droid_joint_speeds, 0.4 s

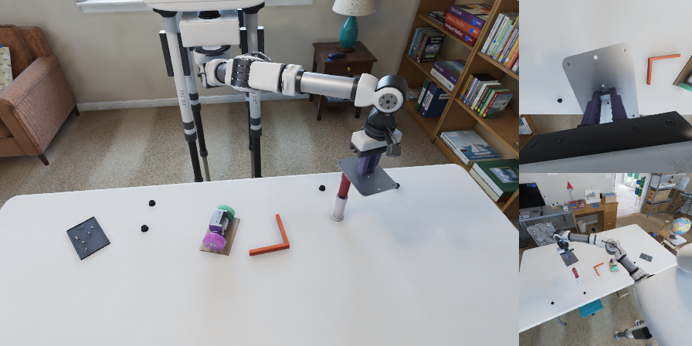R joints -14 113 -107 49 -61 93 47, 764 406 301, 0 1 -100, 23 -97 0, 17. Torso joints 634. Base. Camera 1327 70 851, -72 6 -69, 9 100 -1

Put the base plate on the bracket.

[0.00, 0.00, 0.00, 0.00, 0.00, 0.00, 0.00, 1.00, 0.000, -0.006, -0.107, 0.000]
